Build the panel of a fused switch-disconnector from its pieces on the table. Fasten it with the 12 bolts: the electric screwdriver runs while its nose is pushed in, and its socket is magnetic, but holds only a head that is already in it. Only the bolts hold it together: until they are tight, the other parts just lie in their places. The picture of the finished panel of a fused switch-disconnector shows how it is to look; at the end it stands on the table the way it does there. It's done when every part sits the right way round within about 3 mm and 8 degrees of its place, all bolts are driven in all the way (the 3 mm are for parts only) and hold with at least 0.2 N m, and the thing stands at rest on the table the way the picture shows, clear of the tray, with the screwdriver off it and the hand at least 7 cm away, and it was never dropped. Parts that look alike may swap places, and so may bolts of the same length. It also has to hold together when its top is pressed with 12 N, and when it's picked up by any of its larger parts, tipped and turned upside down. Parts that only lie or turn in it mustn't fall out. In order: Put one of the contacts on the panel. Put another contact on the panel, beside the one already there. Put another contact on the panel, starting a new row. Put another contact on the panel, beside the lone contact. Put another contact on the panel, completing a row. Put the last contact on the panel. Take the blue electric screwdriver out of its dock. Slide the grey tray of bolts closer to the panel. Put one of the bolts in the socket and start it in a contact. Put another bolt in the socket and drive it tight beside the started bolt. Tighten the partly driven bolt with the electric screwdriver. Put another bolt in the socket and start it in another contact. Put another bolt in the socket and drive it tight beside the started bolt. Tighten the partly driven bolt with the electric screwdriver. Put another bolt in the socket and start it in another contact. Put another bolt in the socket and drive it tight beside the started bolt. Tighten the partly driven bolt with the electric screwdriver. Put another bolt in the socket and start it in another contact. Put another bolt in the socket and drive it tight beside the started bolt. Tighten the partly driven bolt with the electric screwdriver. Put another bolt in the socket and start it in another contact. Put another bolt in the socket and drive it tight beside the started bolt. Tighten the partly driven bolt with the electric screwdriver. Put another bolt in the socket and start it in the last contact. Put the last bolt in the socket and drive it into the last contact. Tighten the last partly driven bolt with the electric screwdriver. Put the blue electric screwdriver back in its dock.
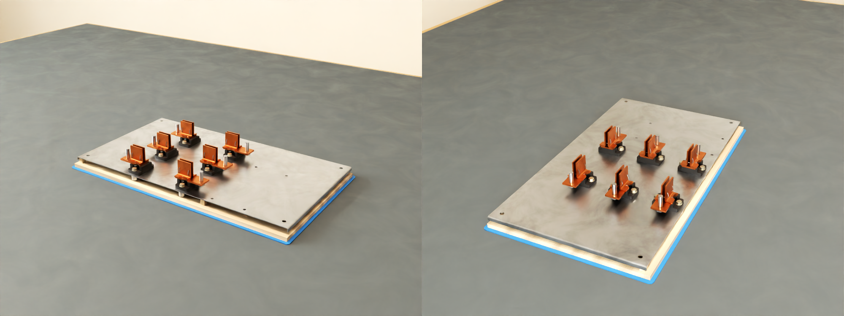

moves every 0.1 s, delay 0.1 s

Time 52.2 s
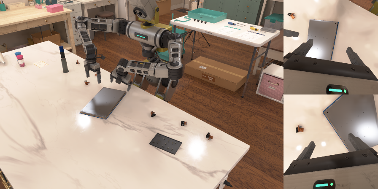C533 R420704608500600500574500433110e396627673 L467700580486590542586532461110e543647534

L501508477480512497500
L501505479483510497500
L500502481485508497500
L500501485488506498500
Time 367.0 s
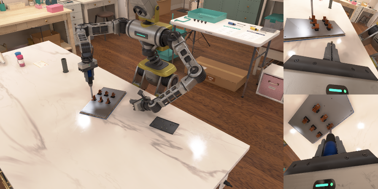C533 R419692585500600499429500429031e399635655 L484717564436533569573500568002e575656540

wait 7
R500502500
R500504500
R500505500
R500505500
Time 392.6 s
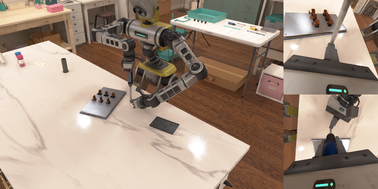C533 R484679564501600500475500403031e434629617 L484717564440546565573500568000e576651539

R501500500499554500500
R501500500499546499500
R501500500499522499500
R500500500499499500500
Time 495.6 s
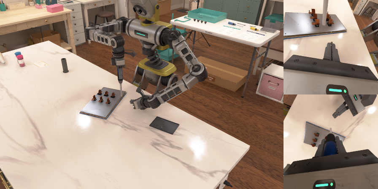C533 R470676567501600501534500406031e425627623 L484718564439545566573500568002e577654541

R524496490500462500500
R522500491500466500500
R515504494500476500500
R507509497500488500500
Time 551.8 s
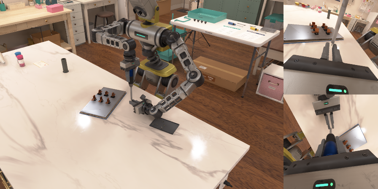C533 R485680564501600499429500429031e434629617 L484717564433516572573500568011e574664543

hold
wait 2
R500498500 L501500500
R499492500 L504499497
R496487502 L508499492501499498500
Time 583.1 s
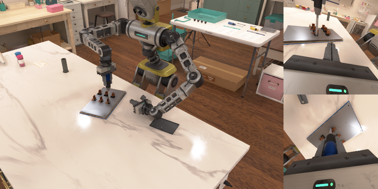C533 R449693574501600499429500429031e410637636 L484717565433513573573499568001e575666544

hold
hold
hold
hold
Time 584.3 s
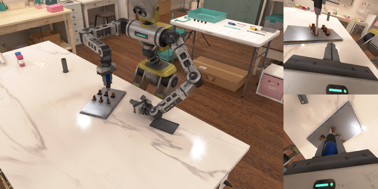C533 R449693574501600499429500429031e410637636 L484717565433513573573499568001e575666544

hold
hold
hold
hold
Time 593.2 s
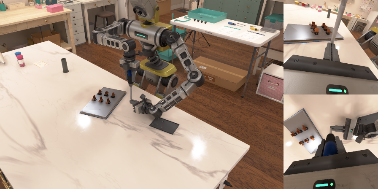C533 R484679563501600502583500444031e435631616 L484717564433519572573500568001e576664543

R499500501500553500500 L501500499497500497500
R500500501500554500500
R501500501500554500500
R501500502500554500500
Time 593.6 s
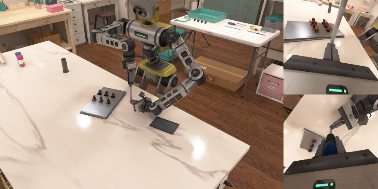C533 R484679564502600500525500403031e434630617 L484717564435526571574500568001e577661543

R501500502500554500500
R501500501500554500500e499502500
R501500501501554499500
R501500501501546499500
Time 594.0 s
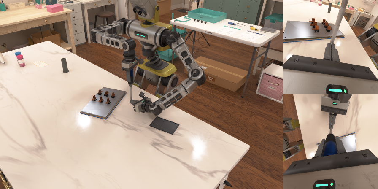C533 R484680564501600498448499415031e433630617 L484717564435526571574500568001e576661543

R501501501501522499500
R501499500500499499500
R500499500500489499500
R500500500501489499500
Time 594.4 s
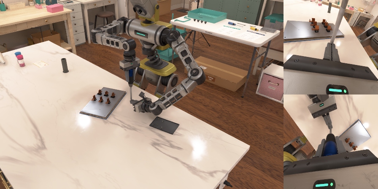C533 R484680564501600498421499439031e433630617 L484717564435526571574500568001e576660543

R501501500501492499500
R501501501500495500500
hold
R500500501500499499500
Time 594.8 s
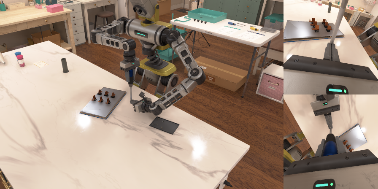C533 R484680564501600498429499430031e433630617 L484717564435526571574500568001e576660543

hold
hold
hold
R501500500
hold
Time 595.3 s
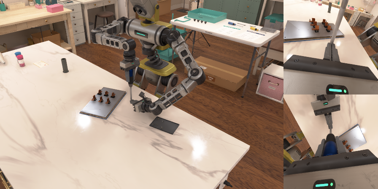C533 R484680565501600498429499429031e433630617 L484717564435526571574500568001e576660543

hold
L500500500500500500514
L500500500500500500510
hold
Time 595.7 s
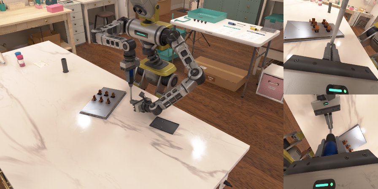C533 R484680565501600498430500429031e433630617 L484717564435526571573500568015e576660543

hold
hold
hold
hold
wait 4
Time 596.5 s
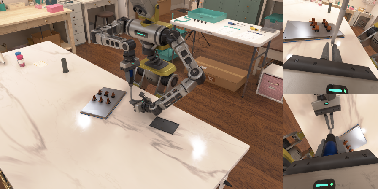C533 R484680564502600498429500429031e433631617 L484717564435526571574500568011e576660543

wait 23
R500495501 L503499497
R499489501 L508497492500499499500
R491487506 L514498487504495491500
R479489513 L517500484508491481503
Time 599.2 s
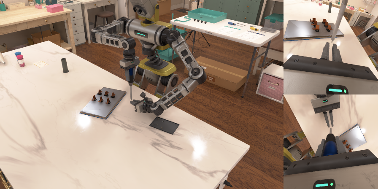C533 R484677565502600498429500429031e433630617 L487717562434527570573498569011e577659543

R467494520 L517502485511487473500
R461499526 L516503487513485468495
R459502528 L517504488514483466500
R458503527 L517504488513482466500
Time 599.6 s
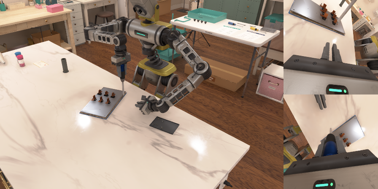C533 R469676574502600498429500429031e421629625 L494718556435542563549459577008e583652543

R458504528 L518504488513481467500
R459504530 L518504489513479468500
R459504529 L519504489512477469500
R459504528 L520504489511476470500
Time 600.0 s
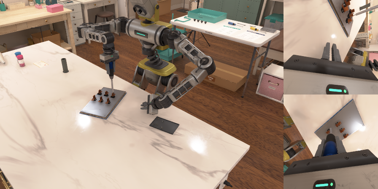C533 R451678586502600498430500429031e407631641 L502719551443560555499432573008e587645543

R459504527 L519504488511474470500
R460505527 L518503488510473471500e506487502
R463506525 L518503487508471472500
R467508522 L517504487507470473500
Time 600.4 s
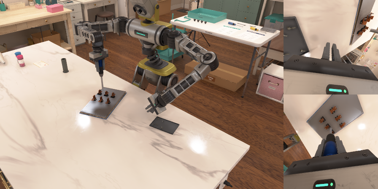C533 R433680597502600498429500429031e398633659 L510721546452575545444434551008e591640545

R479512515 L517504487507469475500
R491515507 L518502487506468476500
R498511502 L519502487504467477500
L519503488503466478500
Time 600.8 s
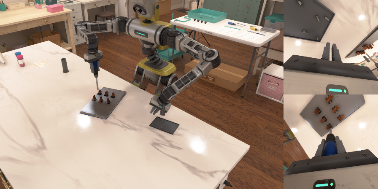C533 R426686602502600498429500429031e396635669 L518722540464587533409459510008e594637547

L520503488502465479500
L520502487501464480500
L518502487500466481500
L515504490500470483500
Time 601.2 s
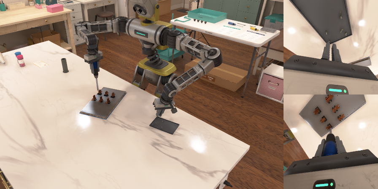C533 R426686603502600498429500429031e396636669 L527723535478595521409488461008e596636548

L510507494500479488500
L506511497500490494500
L503509500500497498500
hold
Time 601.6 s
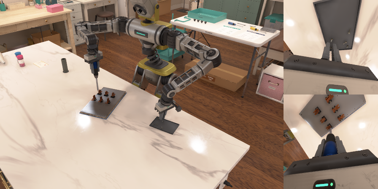C533 R426686602501600498429500429031e396636669 L530727532488598516421500439008e595636547

hold
L499500500
hold
hold
hold
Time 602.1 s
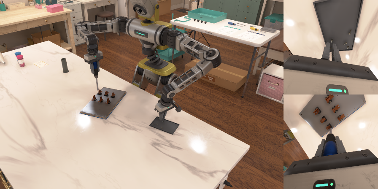C533 R426686602502600498429500429031e396636669 L530727533488598516421500439008e595636547

hold
hold
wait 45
L501501500
R500501500 L501504500500499500500
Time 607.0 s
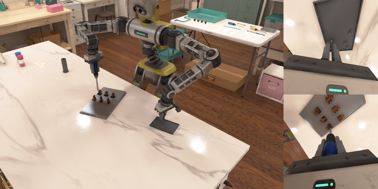C533 R426686602502600498429500429031e396636669 L530727533488598516421500439008e595636547

R500502500 L500506500
R500504500 L500505500500499500500
R500504500 L501504500
R500503501 L501503500
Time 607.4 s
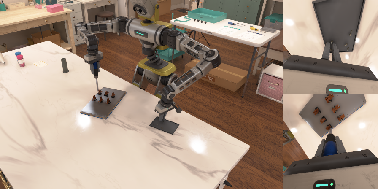C533 R426687602501600498429500429031e396636669 L530729533487598516421500438008e594637547

R499503501 L500503500
hold
R499502500 L500501500500499500500
R500501499 L499501500
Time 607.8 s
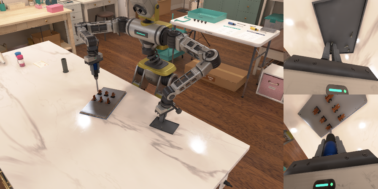C533 R425689603502600498429500429031e396637670 L531730533488598516422500438008e594637546

R500501499
R501501500
hold
R499500502
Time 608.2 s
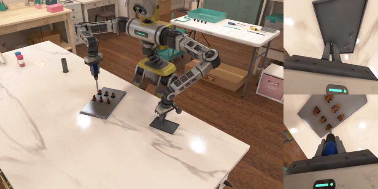C533 R426690602502600498429500429031e396638669 L530730532487598516422500437008e594637546

R498500502
R498500500
R499500498
R500500497
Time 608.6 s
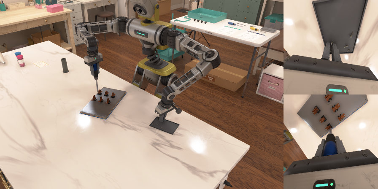C533 R425690603502600498429500429031e396638670 L530730532487598516422500437008e594637546

R502500498
R502499500
R501499502
R499499502
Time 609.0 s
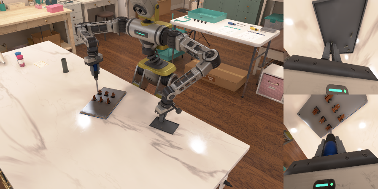C533 R426690602501600498429500429031e396638669 L530730532487598516422500437008e594637546

R498500502
R499500501
R500500500
R500500499
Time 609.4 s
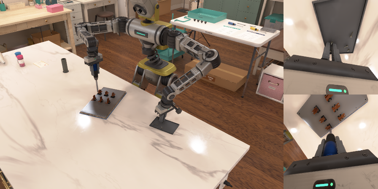C533 R425690603502600498429500429031e396638670 L530730532487598516422500437008e594637546

R500501499
hold
hold
hold
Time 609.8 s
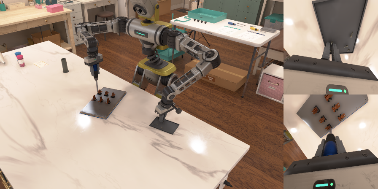C533 R425691603501600498429500429031e396638670 L530730532487598516422500437008e594637546

hold
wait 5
L500501500500500500503
R499500500 L500501500500500500503
R500501500 L501501501500500500489
